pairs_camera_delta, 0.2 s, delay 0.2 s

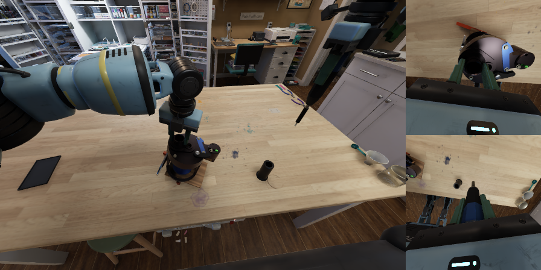R 340 -158 375, 0 71 70, 87 -35 35, 32. L -79 12 451, -19 66 73, 96 27 0, 39. Base. Head -6 45. Camera 538, 0 -71 -71

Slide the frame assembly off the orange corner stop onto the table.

R: position x=+0 y=+0 z=-3 rotation rx=+0.1 ry=+0.0 rz=+0.0 grip=-31 | L: position x=+1 y=-8 z=-11 rotation rx=+0.1 ry=+0.2 rz=-0.2 grip=-10 | base forward=+0 left=+0 turn_left=+0.0
